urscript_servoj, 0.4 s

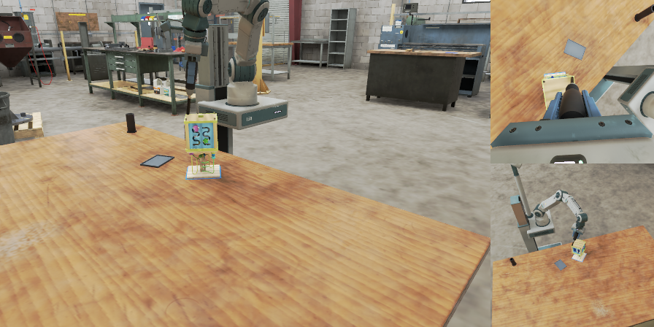R joints 30 45 -52 65 19 91 53, 328 -496 1089, -30 6 -95, -74 62 27, 37. Torso joints 507. Base. Camera 1285 -1205 1231, -66 66 -35, 71 71 0
servoj([0.5297, 0.7935, -0.9144, 1.1415, 0.3248, 1.5958, 0.9217])
rq_move(169)
set_torso([0.507])
set_base([0.000, 0.000, 0.0000])

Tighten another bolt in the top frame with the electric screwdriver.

servoj([0.5633, 0.9013, -0.9082, 0.9424, 0.2853, 1.7499, 0.9669])
rq_move(192)
set_base([0.000, 0.000, 0.0005])
